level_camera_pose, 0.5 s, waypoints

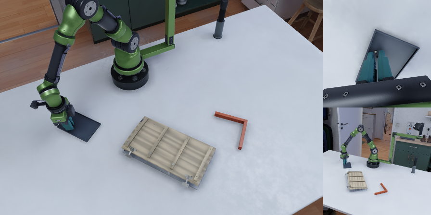R -370 946 601, 5 100 1, -8 0 100, 10. Camera 967, 0 81 59, 100 0 0
R407737400505600501492500600010

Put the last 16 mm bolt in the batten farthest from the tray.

R407738400505600501492500600000
